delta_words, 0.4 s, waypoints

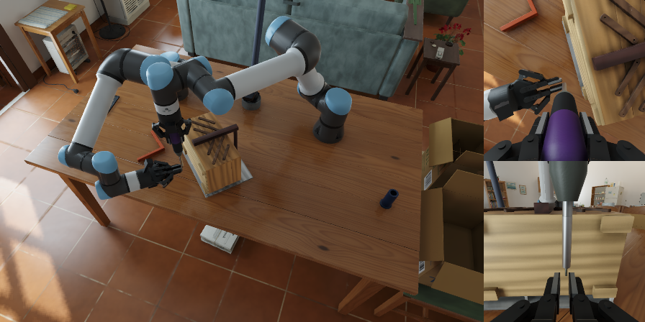R -262 1047 747, 90 12 43, 43 0 -90, 10. L -234 864 755, 0 100 1, 99 0 17, 35. Camera 1169, 0 80 60, 100 0 0

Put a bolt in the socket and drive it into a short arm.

R left 94 down 3 away 62 tipnear 1 cw 5 tipleft 13 L right 8 up 85 away 26 close 10
